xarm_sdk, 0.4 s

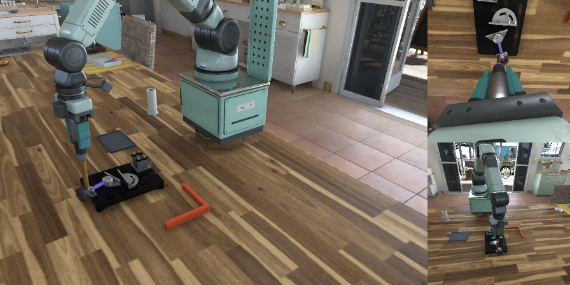R 523 86 187, 3 0 -100, -22 98 -1, 34. Camera 705 935 613, -51 -71 -47, -81 58 1
arm.set_servo_cartesian([523.4, 85.7, 186.9, -179.7, 1.7, -167.4])
arm.set_gripper_position(308)

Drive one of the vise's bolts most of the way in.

arm.set_servo_cartesian([520.6, 86.2, 182.5, -180.2, 0.6, -167.4])
arm.set_gripper_position(0)
